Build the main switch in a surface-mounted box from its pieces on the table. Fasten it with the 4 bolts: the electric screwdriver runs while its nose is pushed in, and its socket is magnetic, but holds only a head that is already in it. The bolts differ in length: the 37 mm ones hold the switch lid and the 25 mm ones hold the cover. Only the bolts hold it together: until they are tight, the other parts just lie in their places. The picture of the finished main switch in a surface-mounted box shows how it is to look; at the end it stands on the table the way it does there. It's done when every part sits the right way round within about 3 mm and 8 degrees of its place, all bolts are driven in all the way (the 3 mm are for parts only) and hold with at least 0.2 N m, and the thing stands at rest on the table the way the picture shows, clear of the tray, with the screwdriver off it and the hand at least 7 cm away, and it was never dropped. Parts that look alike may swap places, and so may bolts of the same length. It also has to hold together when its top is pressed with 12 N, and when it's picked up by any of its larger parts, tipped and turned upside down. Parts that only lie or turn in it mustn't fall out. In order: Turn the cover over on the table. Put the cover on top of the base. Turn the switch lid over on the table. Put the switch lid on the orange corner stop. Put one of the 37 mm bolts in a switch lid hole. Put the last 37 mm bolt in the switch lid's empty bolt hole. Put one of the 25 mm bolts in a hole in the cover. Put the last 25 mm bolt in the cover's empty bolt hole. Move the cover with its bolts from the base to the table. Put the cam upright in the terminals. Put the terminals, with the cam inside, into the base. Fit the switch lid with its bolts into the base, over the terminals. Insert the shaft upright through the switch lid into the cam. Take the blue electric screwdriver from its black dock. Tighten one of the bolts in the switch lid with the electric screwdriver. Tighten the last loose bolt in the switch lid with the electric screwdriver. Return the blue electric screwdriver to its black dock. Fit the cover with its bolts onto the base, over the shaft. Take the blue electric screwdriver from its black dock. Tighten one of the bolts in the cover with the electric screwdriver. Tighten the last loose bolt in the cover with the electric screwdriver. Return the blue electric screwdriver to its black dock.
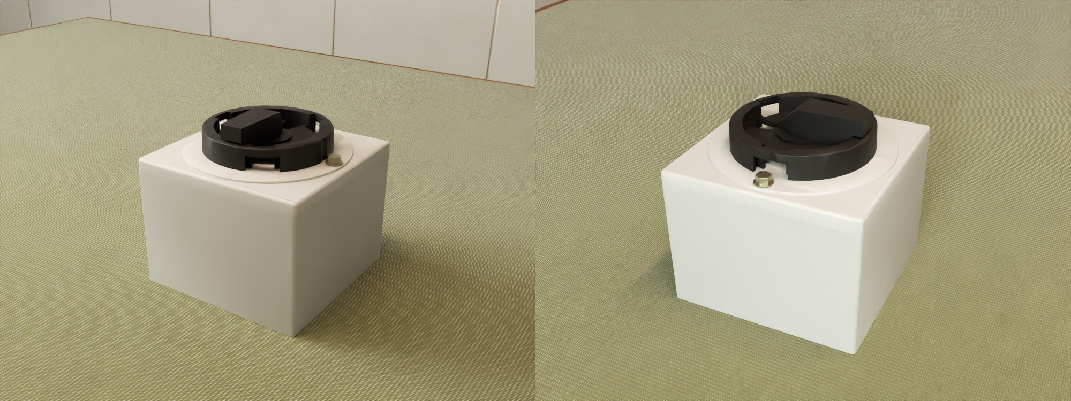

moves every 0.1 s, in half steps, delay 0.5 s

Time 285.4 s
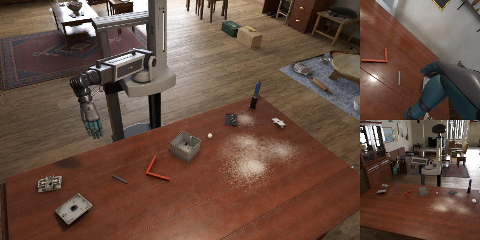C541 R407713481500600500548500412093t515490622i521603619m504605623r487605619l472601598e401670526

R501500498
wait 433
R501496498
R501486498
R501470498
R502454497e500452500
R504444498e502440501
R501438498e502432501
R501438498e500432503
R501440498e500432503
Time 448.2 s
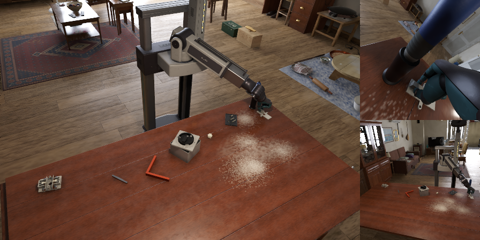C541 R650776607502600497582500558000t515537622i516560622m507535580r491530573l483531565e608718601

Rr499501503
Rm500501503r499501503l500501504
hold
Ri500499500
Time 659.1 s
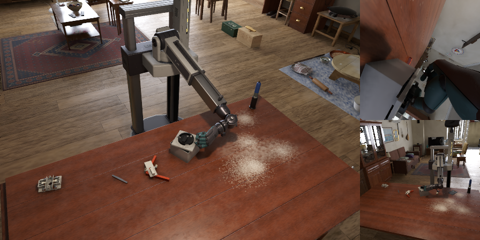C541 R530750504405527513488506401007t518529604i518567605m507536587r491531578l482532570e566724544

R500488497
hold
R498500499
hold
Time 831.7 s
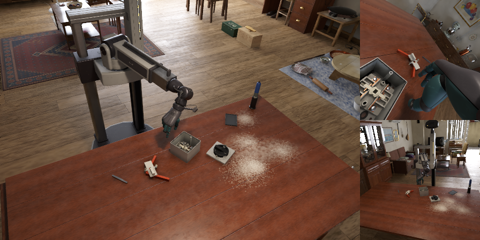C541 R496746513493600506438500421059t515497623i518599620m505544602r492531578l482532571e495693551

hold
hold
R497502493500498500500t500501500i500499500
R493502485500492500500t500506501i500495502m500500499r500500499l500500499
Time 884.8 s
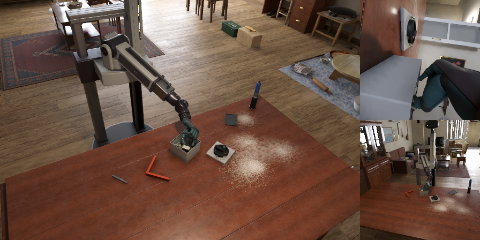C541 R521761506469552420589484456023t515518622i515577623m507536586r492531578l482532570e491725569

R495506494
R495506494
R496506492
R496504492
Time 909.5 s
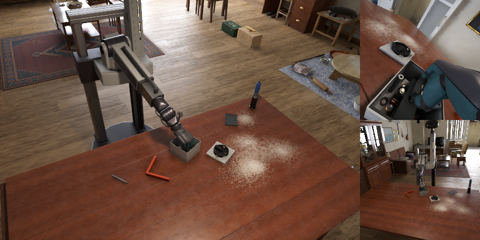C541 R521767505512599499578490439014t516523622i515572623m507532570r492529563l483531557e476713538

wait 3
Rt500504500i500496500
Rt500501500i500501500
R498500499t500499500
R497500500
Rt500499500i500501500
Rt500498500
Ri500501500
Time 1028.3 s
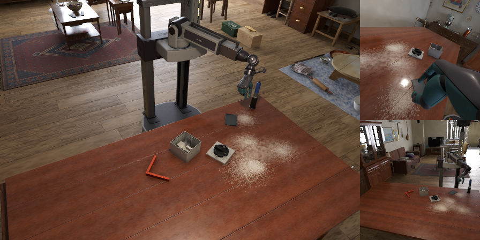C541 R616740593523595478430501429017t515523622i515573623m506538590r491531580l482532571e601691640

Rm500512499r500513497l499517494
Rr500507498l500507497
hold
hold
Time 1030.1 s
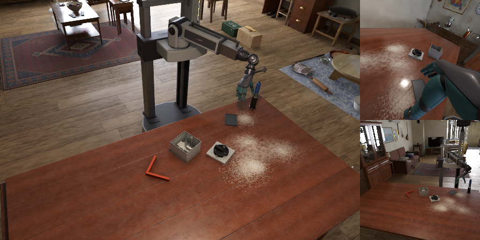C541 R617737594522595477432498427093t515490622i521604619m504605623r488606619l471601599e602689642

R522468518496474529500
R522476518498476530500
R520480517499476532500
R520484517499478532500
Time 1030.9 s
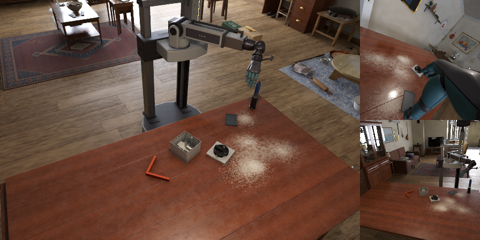C541 R624718602492597476469474409093t515490622i521604619m504605623r488606619l471601599e611677652

R520502517501482536500
R520504517501482536500
R520508517503482534500
R520512517503484534500
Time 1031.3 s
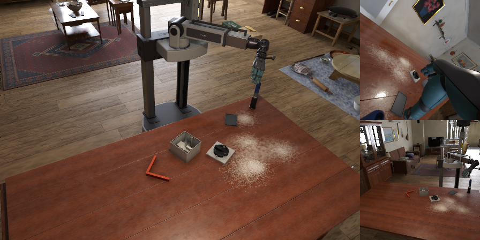C541 R629716606471592473492469405093t515490622i521604619m504605623r488606619l471601599e618677657

R520516517501484536500
R520518517503486537500
R519522518503486537500
R519524518503486537500
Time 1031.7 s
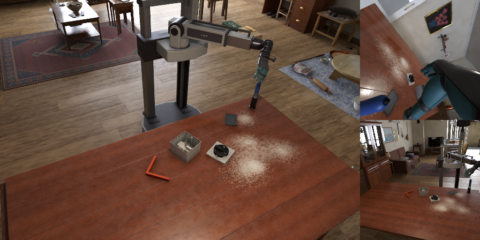C541 R632716610452582468513471405093t515490622i521604619m504605623r488606619l471601599e625680661

R517526517503488537500
R517530517503488537500
R519534518503488537500
R519538518503488537500
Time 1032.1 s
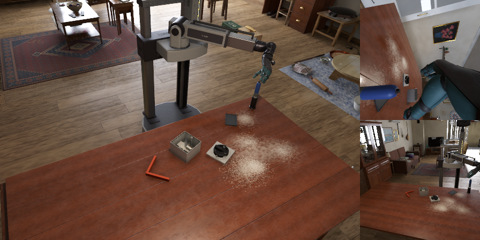C541 R636720615435567463530478407093t515490622i521604619m504605623r488606619l471601599e633687665

R519542518505490538500
R517548517505492538500
R517558515505492538500
R515564516503492537500
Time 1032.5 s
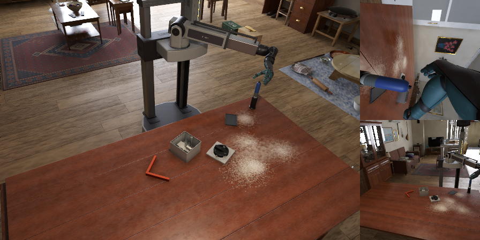C541 R639725618424550458541487410093t515490622i521604619m504605623r488606619l471601599e639696670

R515564516504492535500
R512554511504494528500
R507538507503496520500
R502518504
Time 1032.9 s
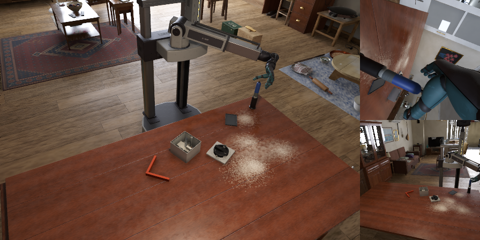C541 R643736622415526453549504413093t515490622i521604619m504605623r488606619l471601599e646710674

hold
R500500497
hold
hold
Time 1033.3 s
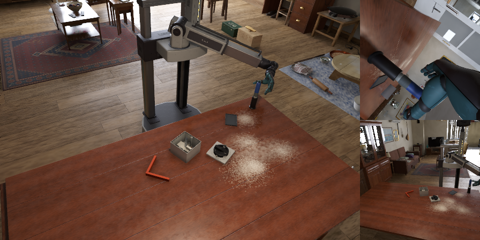C541 R645746625414510450551515415093t515490622i521604619m504605623r488606619l471601599e650724677

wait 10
R489500492
R477500484
R463500473
R453500466
R448500462
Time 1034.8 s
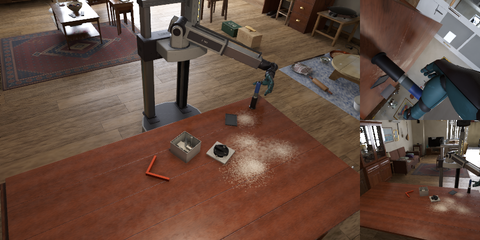C541 R645746625414511450551515415093t515490622i521604619m504605623r488606619l471601599e651725677

R450500464502500501500
R458500470
R466500478
R475500484
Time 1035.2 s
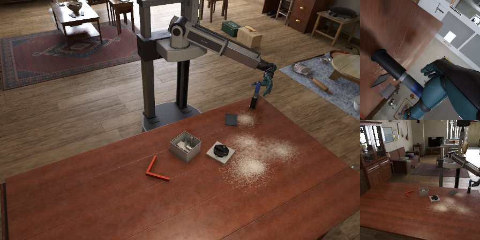C541 R640746621414511450551515415093t515490622i521604619m504605623r488606619l471601599e644725673

R478500486
R484498488
R487498491
R492500494
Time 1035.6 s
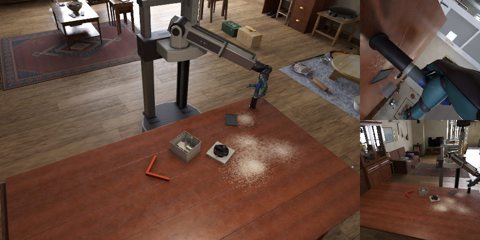C541 R631746615414510450551516415093t515490622i521604619m504605623r488606619l471601599e636724669

hold
hold
hold
hold
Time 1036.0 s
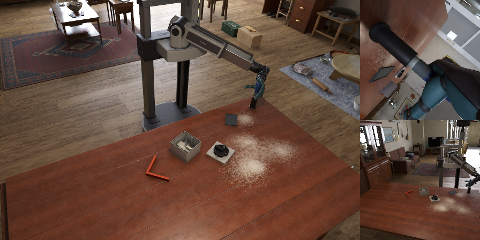C541 R626746612414510450551516415093t515490622i521604619m504605623r488606619l471601599e632724667

Ri500499500
Rt502508502i501486503m500495501r500499500
Rt509525503i501461499m500470499r500483503l501495503
Rt516556493i499436475m501443484r501450496l502470507
Rt516562483i498444459m501434461r503431472l506441493
Rt509545483i497467458m501453459r504440450l508438471
Rt504521488i499490477m500479470r503467456l514458459
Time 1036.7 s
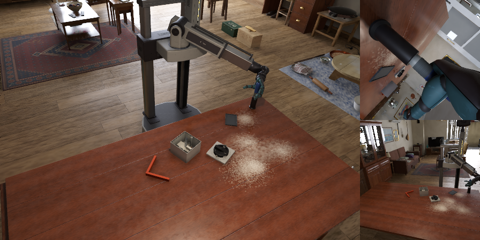C541 R626746612414510450551516415093t515491622i521601620m504605623r488605619l471601599e632724667

Rt501510494i499496490m500495488l507485472
Rt500509494i500497493m500497491r500498494l501495489
Rt499508495m500498493r500499497l501499496
Rt499507496l501499496
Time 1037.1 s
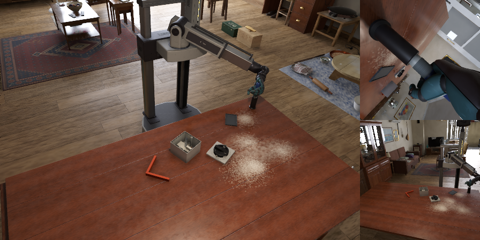C541 R626746612414510450551516415000t533549613i520537590m505535592r490536598l475546596e632724667

Rt500504497i500498495l502499495
Rt499504497r500500498l502499494
Rt498505496l502499493
Rt498506496i500499497l502499492
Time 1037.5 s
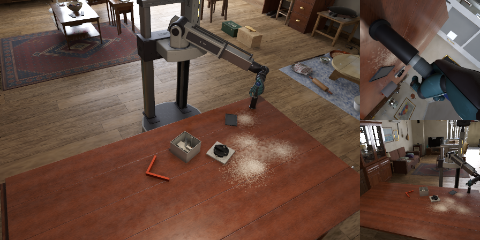C541 R626746612414510450551516415000t536558606i519535582m505529575r492526572l481530570e632724667

Rt498506496r500500498l502499492
Rt498506496i500499497l502499491
Rt498506496l502499491
Rt498506496i500499497r499501499l502499490
Rr499501499l502499490
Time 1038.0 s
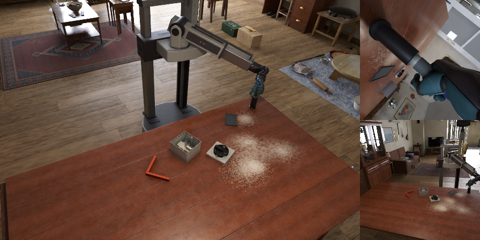C541 R626746612414510450551516415000t535562603i519534579m505529574r492526570l481529569e632724667

Rt498505497r499501499l502499489
Rt498505497r499500499
Rl503499489
Rt498505498l503500488
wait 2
Rl503500488
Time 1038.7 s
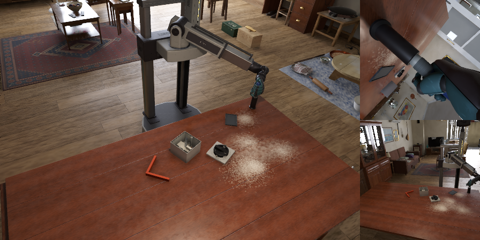C541 R626746612414510450551516416000t535565601i519535578m505528574r492526569l481529567e632724667

Rl503500487
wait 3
R500494497l502500486
R500486497
R500476497t497504497
R500466497
R500450497l502501486
R498430499t498504497
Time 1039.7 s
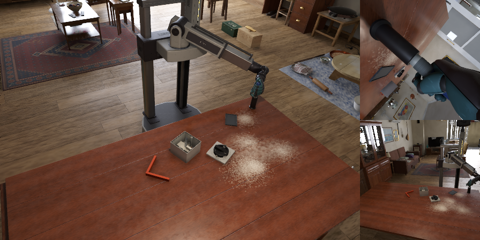C541 R626746612414510450551517416000t535566602i519535578m505528574r492526568l481528567e632724667

R497416498l502501485
R495410494r500501500
R479428478
R451458455
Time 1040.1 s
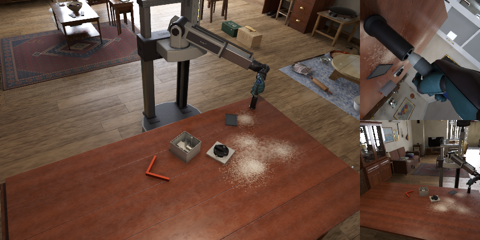C541 R626739612414510450551516415000t534566602i519535578m505528574r491526568l481528566e632718667

R430486437t498503498
R423496429l503501485
R423500429r500499500
R423502429
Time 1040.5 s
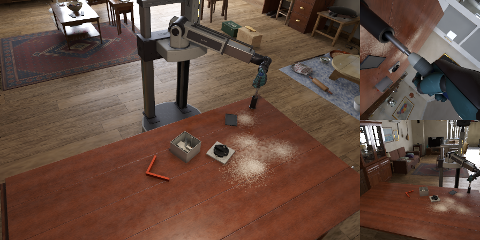C541 R625723611414510450551516415000t534566601i519535578m505528574r492526568l481528566e630703666

R421502428
R420500427
R421500428
R421502428
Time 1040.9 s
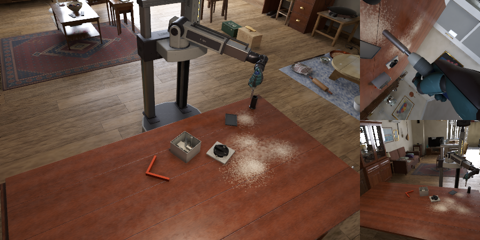C541 R609720597414510451550516415000t534566601i519535578m505528574r492527569l481528566e616702655

R424502431t498503498
R424500431
R423500429
R421502428t499503499
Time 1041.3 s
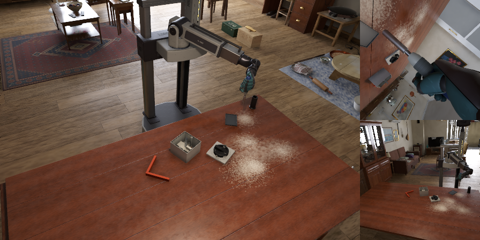C541 R593720582413510451550516415000t534566601i519535578m505528574r492526569l481528566e602702643

R424502428
R422502427
R422502427
R421502428
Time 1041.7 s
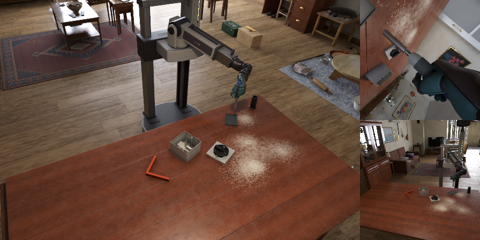C541 R577720567413510451550516415000t534566601i519535578m505528574r492526569l481528566e588702631

R421502428l502501486
R424502428
R424500428t498503497
R424500428l501501486
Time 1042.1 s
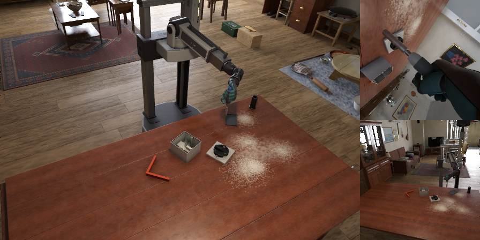C541 R562721554413510451550516415000t535565602i519535578m505528574r492526569l481528566e575702619

R421502428
R421502428t498503498
R424500428
R426500429
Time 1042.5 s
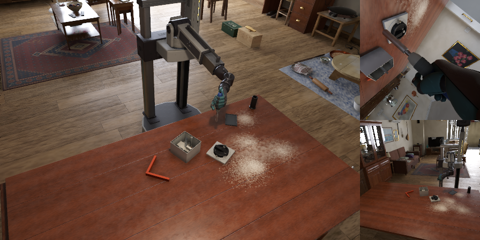C541 R546721539413510451550517415000t535565602i519535578m505528574r492526569l481528566e562703606

R426500429
R432502434t498503499
R444502445
R463502463
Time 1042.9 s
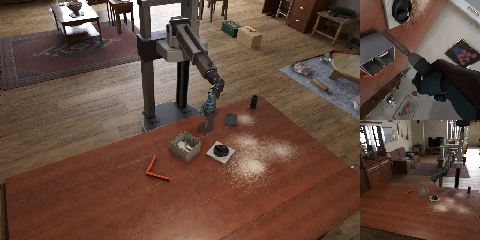C541 R530721524413510451550517415000t534565601i519535578m505528574r492526569l481528566e549703592

R479500478
hold
hold
hold
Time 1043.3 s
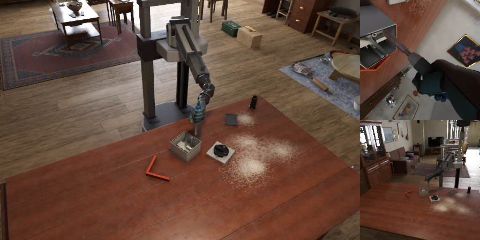C541 R514722509414510451550516415000t534565602i519535578m505528574r492526569l481528566e537704580

hold
hold
hold
hold
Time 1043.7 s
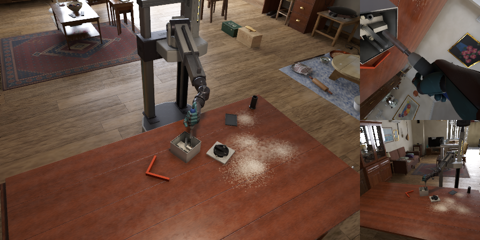C541 R511722506414510450551516415000t534565602i519535578m505528574r492526569l481528566e535704577

hold
hold
hold
Rt498504498
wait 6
Rt499504497
hold
hold
R499506504503500500500t498504497
R499516509507500500500
R499528509
R499538504t498503498
R500538500
R500530500
R500516500
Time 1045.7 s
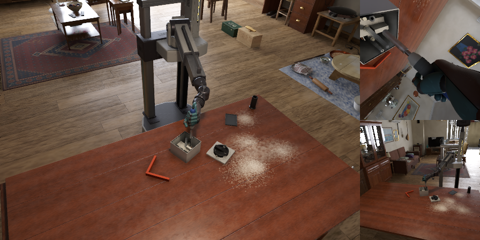C541 R511723507414510451551518416000t535566601i519535578m505528574r492526569l481528566e535704578

hold
Rt498503499
hold
R500500500
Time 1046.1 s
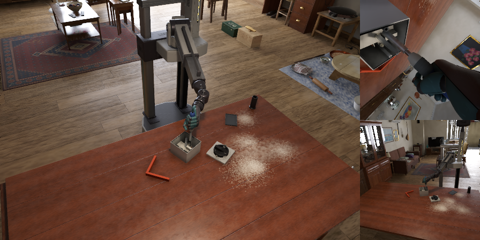C541 R511731508414511451550519416000t535566601i519535578m505528574r492526569l481528566e535711578

hold
Rt498503498
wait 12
Rt499503498
hold
hold
hold
hold
hold
hold
hold
hold
hold
hold
Rt499502498
hold
hold
hold
hold
hold
Rl501501487
hold
hold
hold
hold
hold
Rt499503499l501501486
hold
hold
hold
hold
hold
R500500497
R498506496503498500500
R496510495
R495510496
R498508496500500500500
R500508497
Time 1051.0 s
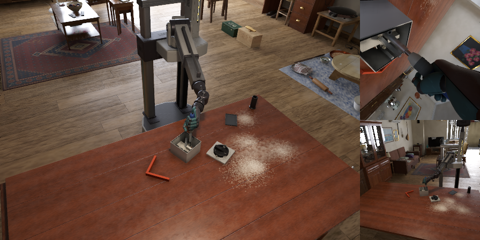C541 R511732508414511451551519416000t535565602i519535578m505528574r492526569l480528566e535711578

hold
R500502500
hold
hold
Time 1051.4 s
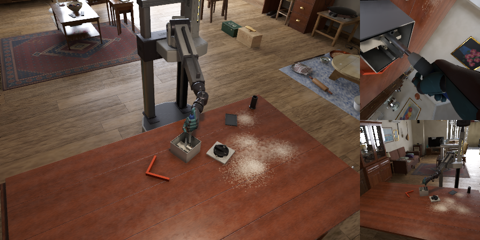C541 R510734507414511450551520416000t535565602i519535578m505528574r492526569l480528566e534713578

Rl502501486
hold
hold
R500502500
R500504500
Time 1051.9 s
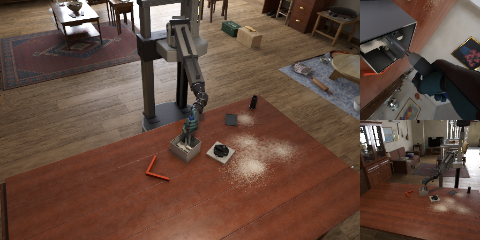C541 R510734507414511450551520416000t535565602i519535578m505528574r492526569l481528566e534714577

R500504500
R498506499l501501486
hold
R500506497
R501508498
R501510498t499503498
hold
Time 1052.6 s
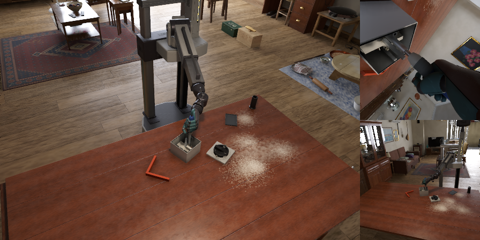C541 R510735507414511450551520416000t535565602i519535578m505528574r492526569l480528566e534714577

R501508498
hold
hold
hold
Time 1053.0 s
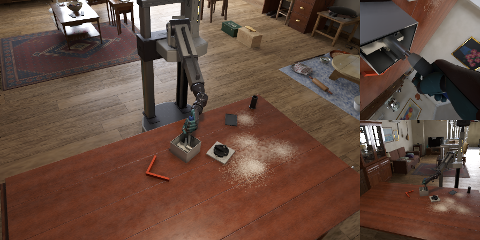C541 R510736507414511450551520416000t535565602i519535578m505528574r492526569l480528566e533714577

hold
hold
hold
hold
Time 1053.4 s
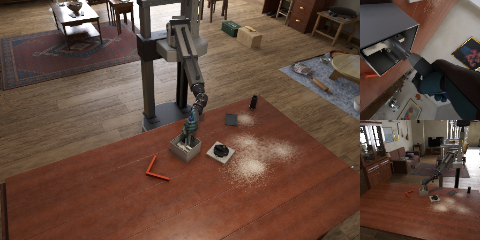C541 R510736507414512450551520416000t535565602i519535578m505528574r492526569l480528566e533715577

hold
R500506497
R500510497
R501512498
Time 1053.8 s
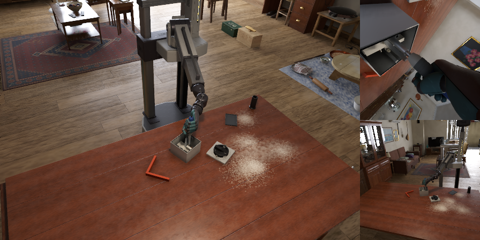C541 R510736507414512450551520416000t535565602i519535578m505528574r492526569l480528566e533715577

R500512500
R501512498
R500514497
R500514497r500501499
R500514497
R500516497
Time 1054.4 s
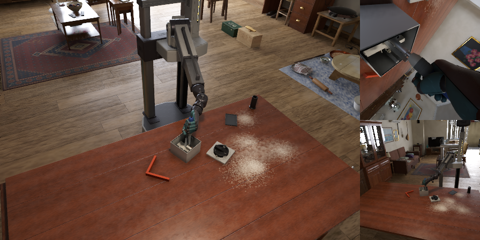C541 R510737507414512450551520416000t535565602i519535578m505528574r492526569l479528566e533716577

Rl503502486
hold
hold
R500516497l503502485
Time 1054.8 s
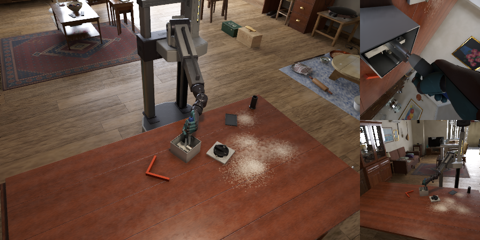C541 R510738507414514450552519417000t535565602i519535578m505528574r492526569l479528566e533716577

hold
Rr500500499
R498516496t499503497
hold
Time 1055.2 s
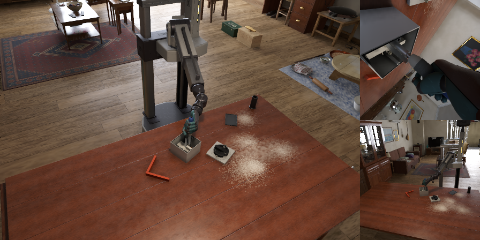C541 R510738507415514450552520417000t535565602i519535578m505528574r492526568l479528566e533716577

hold
R498516499r500499499
Rt499502499l504502485
hold
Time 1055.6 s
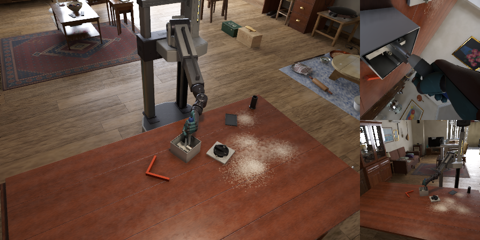C541 R510739507415515450552520417000t535565602i519535578m505528574r492526568l479528566e533716577

R500516497t499502500
hold
hold
R498516499l503501485
